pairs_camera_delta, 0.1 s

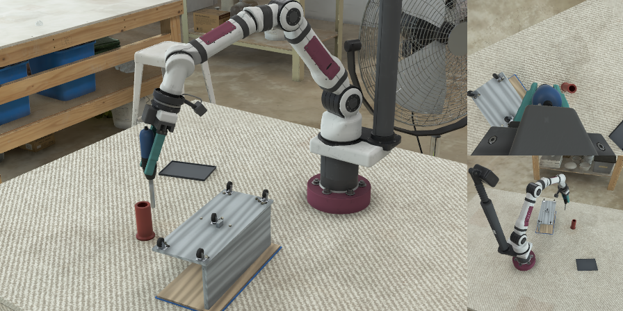R -192 23 1540, -32 91 26, -34 -37 86, 32. Camera 887, -3 -91 -41

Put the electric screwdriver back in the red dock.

position x=-19 y=-12 z=+48 rotation rx=+0.4 ry=+4.8 rz=+2.6 grip=-9
